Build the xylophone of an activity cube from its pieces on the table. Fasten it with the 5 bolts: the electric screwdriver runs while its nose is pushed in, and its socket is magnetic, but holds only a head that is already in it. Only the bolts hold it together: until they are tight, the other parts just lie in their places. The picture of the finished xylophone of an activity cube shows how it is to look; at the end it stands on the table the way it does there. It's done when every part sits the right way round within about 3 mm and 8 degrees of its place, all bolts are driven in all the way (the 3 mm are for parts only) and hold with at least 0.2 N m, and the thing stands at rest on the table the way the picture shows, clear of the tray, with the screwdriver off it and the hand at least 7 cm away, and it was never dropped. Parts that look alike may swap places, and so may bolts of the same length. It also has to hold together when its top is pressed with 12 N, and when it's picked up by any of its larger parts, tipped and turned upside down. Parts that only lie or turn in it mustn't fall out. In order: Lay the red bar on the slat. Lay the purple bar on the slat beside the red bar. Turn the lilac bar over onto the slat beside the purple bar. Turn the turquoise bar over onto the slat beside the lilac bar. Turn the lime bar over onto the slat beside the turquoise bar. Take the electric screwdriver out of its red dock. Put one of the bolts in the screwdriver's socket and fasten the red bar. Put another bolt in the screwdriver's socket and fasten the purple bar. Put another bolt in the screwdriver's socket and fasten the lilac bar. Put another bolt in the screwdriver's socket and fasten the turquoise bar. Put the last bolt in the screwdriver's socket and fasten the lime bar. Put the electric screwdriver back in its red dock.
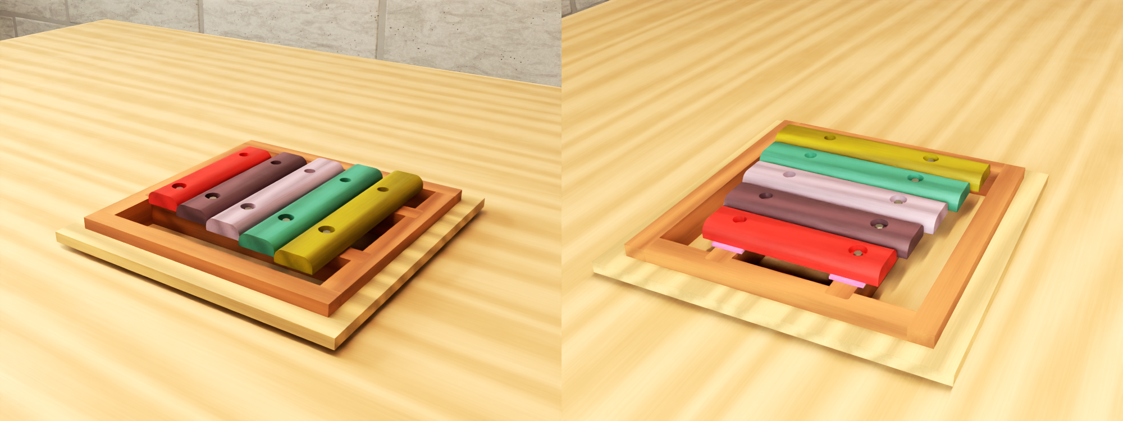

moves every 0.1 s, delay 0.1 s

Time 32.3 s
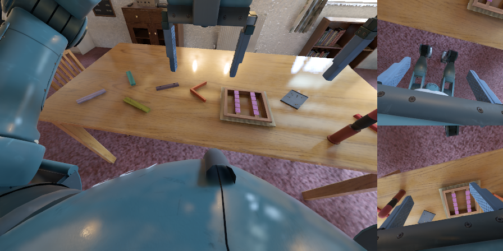C553 R587539307502600499402502518110e615485238 L509535313500600497598499479110e440514322

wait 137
R503500500500501500500
R508499499501504499500
R514498498502507499500
R520497496502510499500e502501487
R526497495503514499500
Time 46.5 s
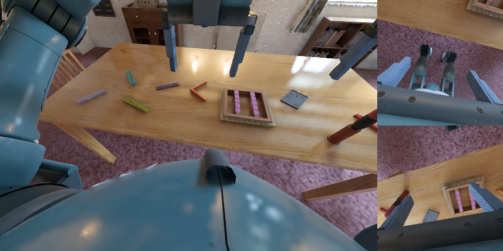C553 R593538306503600501404503527110e616486234 L509535313500600497598499479110e440514322

R529498493503516498500e504502481
R534499491503518498500
R538499488504520499500e505506477
R542501485504523499500
R542503483504524500500e506511474
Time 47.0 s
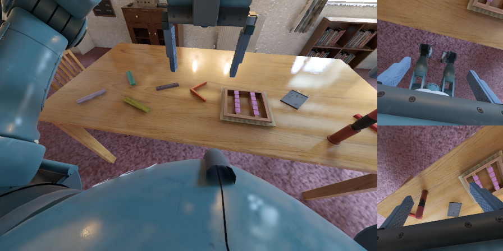C553 R612538300506600506420502560110e619489222 L509535313500600497598499479110e440514322

R544507480504525501500
R543510479503526501500e506516474
R541515477503527502500
R538519477502527503500
R534524478502525504500
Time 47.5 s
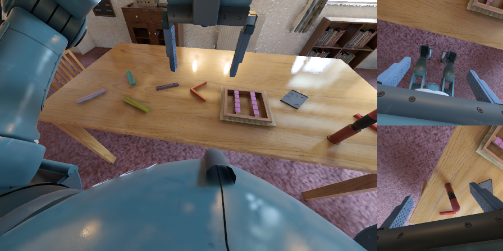C553 R634544288506599509457494590110e623500209 L509534313500600497598499479110e440514322

R531528480501524504500e507525483
R527531482500524505500e509529487
R521533485499522505500e508529491
R516535489499520505500e508528494
R512534493498518504500e507527498
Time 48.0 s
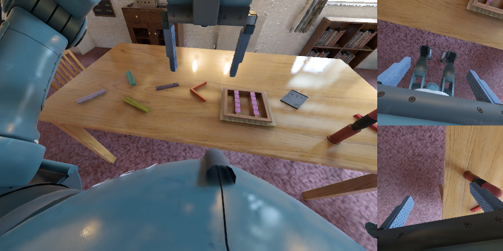C553 R647562279500600509499491600110e627515202 L509535313500600497598499479110e440514322

R509534497497517504500e507525502
R505533499497515503500e507525504
R503529502497513502500e506521506
R501527504497512501500e505519508
R499525506497510501500e504517509
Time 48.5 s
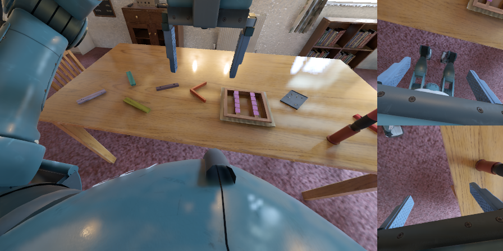C553 R649579279496600504527497596110e631527204 L509535313500600497598499479110e440514322

R499520507497508500500
R499517507497508500500e504512510
R498514507498507499500
R498512506498505499500
R499510505498504499500
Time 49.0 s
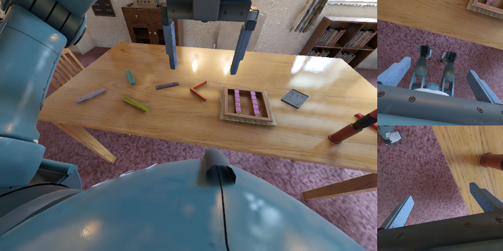C553 R648586282497600500540502592110e632531209 L509533313500600497598499479110e440513322

R500507504499503499500
R499505503499502499500
R499502502
R500501501
hold
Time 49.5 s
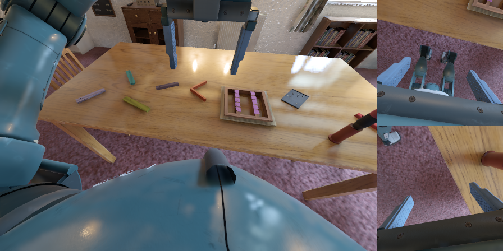C553 R648589284498600498543503590110e633532212 L509533313500600497598499479110e440513322

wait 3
R500500500500500500460 L500500500500500500460
R503502500500503500460 L496502500500499500460e493496498
R509507501500507500460 L491506500500498500460e484493496
R518514501500514500460 L481513501500496500460e471491494
R527521502500522500460 L471519502500493500460e458489489
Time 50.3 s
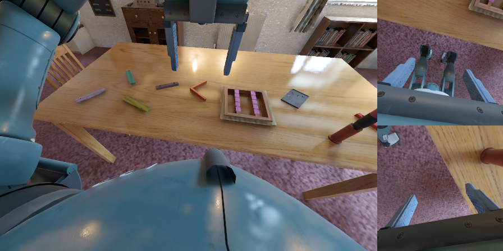C553 R650590284498600498550503587086e633533213 L506535313500600497598499481085e434510321

R535527503500528500464 L463524502500491500465e450489484
R538530503500530499500 L459527501500490500500e449499483
R537528502500529499500 L457528501500489500500
R532524502500526499500 L456528501499489500500
R524518502501520499500 L456528501499490500500e456520481
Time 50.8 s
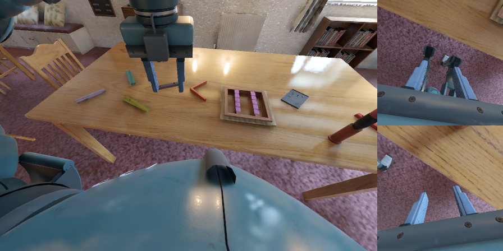C553 R669605286497600499586503551046e634539222 L485549314501600498600499500046e407513312

R517513501501514499500 L456529500500490500500
R510507500500507499500 L457529500500489500500
L457529501500489501500
R501500500500501500500 L457529502500489501500
L457528502500490501500
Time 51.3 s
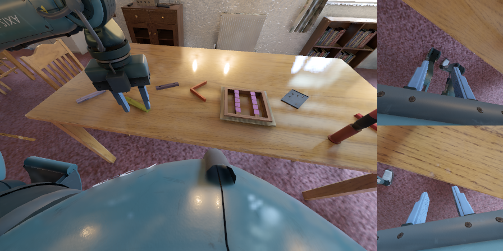C553 R675610286498600499594502535046e634541225 L461566315501600498598499520046e385526297

R500499500 L457528502500490500500
L457528502500490500500
L457528501500490501500
L457528502500489501500
L461525502500490500500
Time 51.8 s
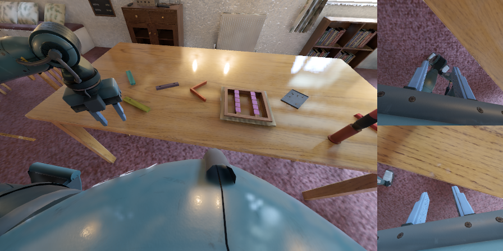C553 R675610286498600500594502535046e634541225 L437581316502600498592499538046e371534274

L466522501500492500500
L475516501500494501500
L482511501500495501500
L490506500
hold
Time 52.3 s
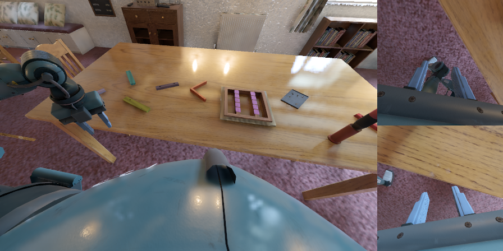C553 R675610286498600500594502535046e634541225 L423591317502600497587500550046e368536263

hold
hold
hold
hold
B504497500
B510492500
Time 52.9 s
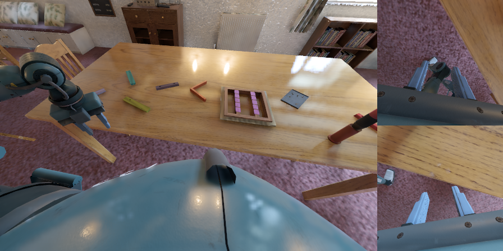C553 R675610286498600500594502535046e635541226 L422591317502600498587500550046e368536263

B517485500
B523479500
B529475500
B534471500
B538468500
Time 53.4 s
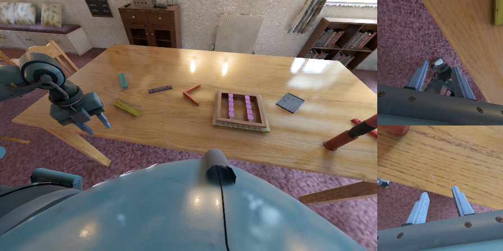C553 R675610286498600500594502535046e634541225 L422591317502600498587500550046e368536263

B540466500
B541465500
B540465500
B539466501
B537468501
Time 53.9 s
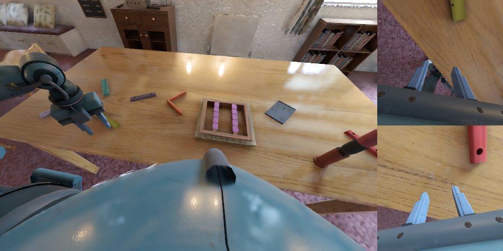C553 R675610286498600500594502535046e634541225 L422591317501600498587500550046e368536263

B534471500
B529475500
B523481500
B516486500
B510492500
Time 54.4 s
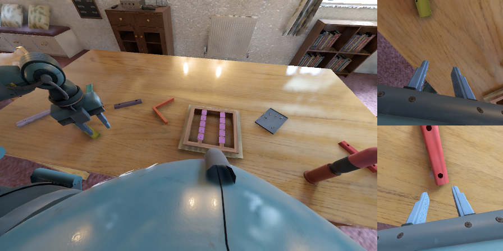C553 R675610286498600499594502535046e634541225 L422591317501600497587500550046e368536263

hold
hold
hold
hold
hold
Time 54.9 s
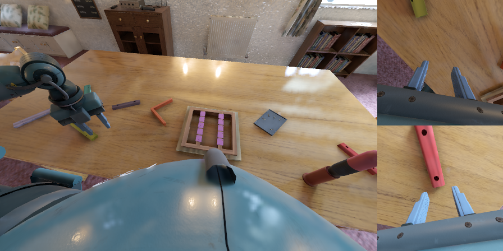C553 R675610286498600500594502535046e634541225 L422591317501600498587500550046e368536263

hold
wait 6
R500501500
R500506499
R499512497
R499517496
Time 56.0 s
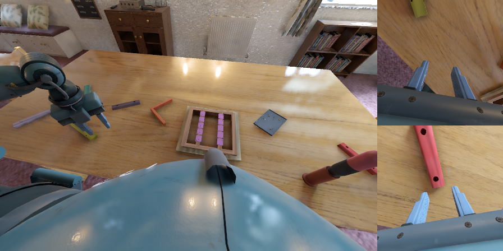C553 R675613286498600500594502535046e634541225 L422591317501600498587500550046e368536263

R499519496
R499517498
R499514498
R499510499
R500507500
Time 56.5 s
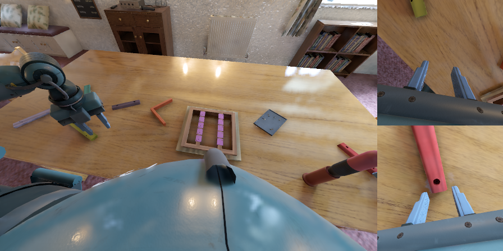C553 R674621284498600500594502535046e634543226 L422591317501600498587500550046e368536263

R500505500
R500504500
R500503500
R500502500
hold
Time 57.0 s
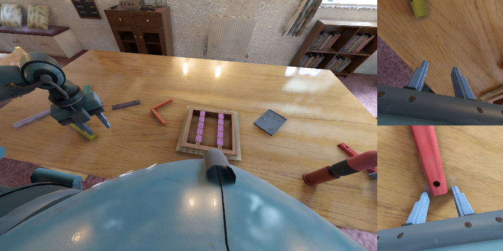C553 R674623284498600500594502535046e634544226 L422591317501600498587500550046e368536263

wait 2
R500500500
hold
R500500500500500500460
R500500500500500500460
R500500500500500500460
R500500500500500500466
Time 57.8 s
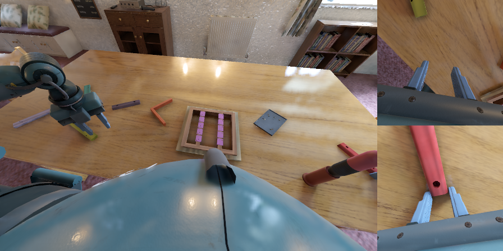C553 R674623284498600500594502535032e634544226 L422591317501600498587500550046e368536263

hold
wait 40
R500494500
R500486500
R499475500500501500500
R497468502500503500500
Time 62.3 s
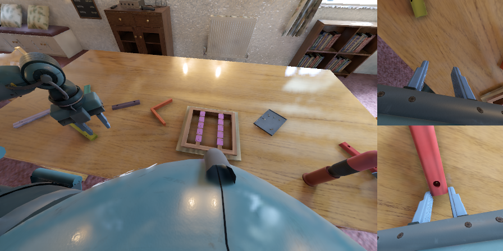C553 R674619284498600500594502534031e634542225 L422591317501600498587500550046e368536263

R486470508500512500500
R472478516500522501500
R463486523500530501500
R458492526500534501500
R456496526500535500500
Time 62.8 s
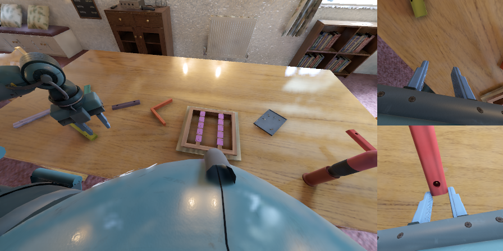C553 R662607293497600501600503499031e634540224 L422591317501600498587500550046e368536263

R454497527500536500500
R455496527500536501500
R456496527500536501500
R457496526500536500500
R456496527500537500500
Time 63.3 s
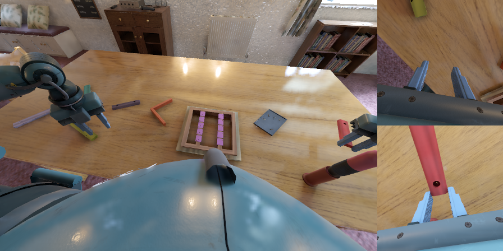C553 R638605308498600502578502437031e634545233 L422591317501600498587500550046e368536263

R457495527500536501500e495507528
R456495526500536501500
R457496526500536500500
R458497526500535500500
R462496524500531500500
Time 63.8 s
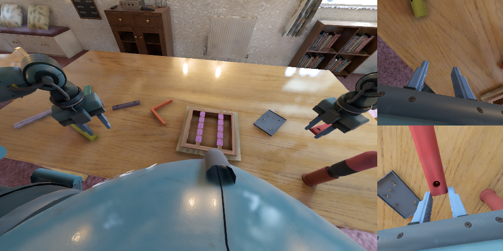C553 R615603323500600502521502402031e630551250 L422591317501600498587500550046e368536263

R467497520500526501500
R476498515500520501500
R485499509500513500500
R493499504500507500500
R498500501
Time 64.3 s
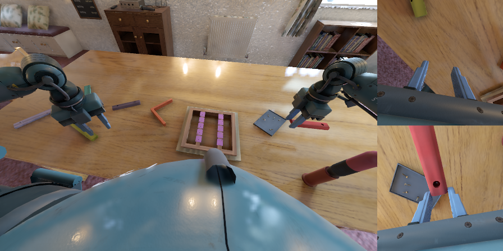C553 R602602331500600502483502401031e625553259 L422591317501600498587500550046e368536263

hold
hold
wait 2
B500503500
B501507500
B501510500
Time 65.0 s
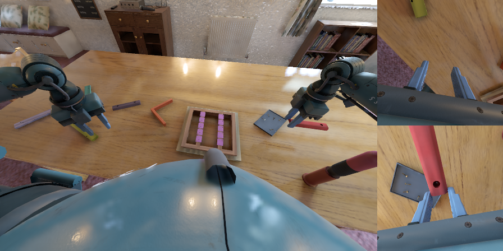C553 R601602331500600502482502402031e625553259 L422591317501600498587500550046e368536263

B501513500
B502517500
B503520500
B503523500
B502526500
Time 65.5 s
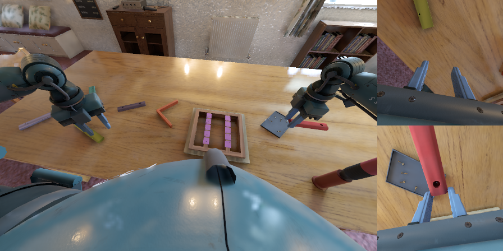C553 R601602331500600502482502402031e625553259 L422591317501600498587500550046e368536263

B503528500
B503530500
B504532500
B504534500
B504536500
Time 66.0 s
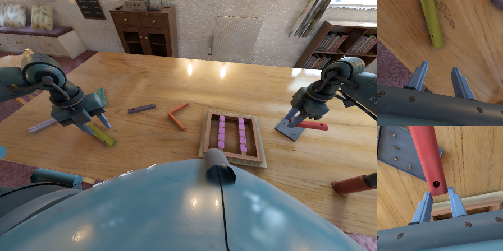C553 R601602331500600502482502402031e625553259 L422591317501600498587500550046e368536263

B504537500
B504538500
B504539500
B504539500
B504539500
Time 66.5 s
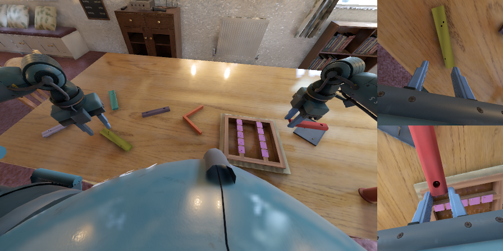C553 R601602331500600502482502402031e625553259 L422591317501600498587500550046e368536263

B504539500
B505538500
B505537500
B504536500
B503534500
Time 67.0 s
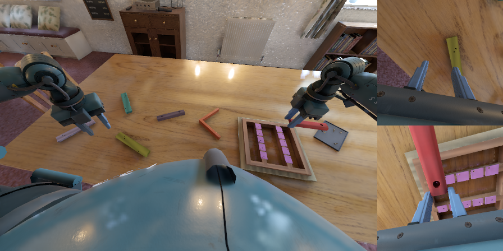C553 R601602331500600502482502402031e625553259 L422591317501600498587500550046e368536263

B503531500
B503530500
B503528500
B503525500
B503522500
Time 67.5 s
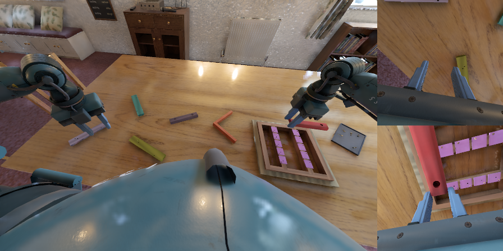C553 R602602331500600502482502402031e625553259 L422591317502600498587500550046e368536263

B502518500
R500500500 B502516500
B501513500
B501509500
B501505500
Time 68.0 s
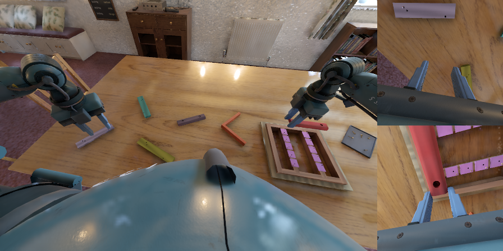C553 R601602331500600502482502402031e626553259 L422591317502600498587500550046e368536263

hold
hold
hold
hold
hold
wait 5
